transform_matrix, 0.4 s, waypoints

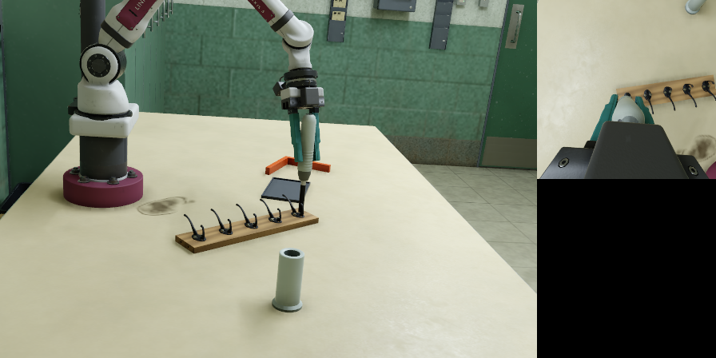R 428 -99 903, 13 -33 -94, -93 -38 0, 30. Camera 238 -1351 1252, 9 95 -31, 99 -7 8
matrix: 0.352 -0.927 0.131 0.428 -0.867 -0.376 -0.326 -0.099 0.352 0.001 -0.936 0.903; gripper: 0.030

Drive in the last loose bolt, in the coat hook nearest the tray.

matrix: 0.351 -0.927 0.131 0.428 -0.869 -0.375 -0.323 -0.099 0.348 0.000 -0.937 0.897; gripper: 0.000
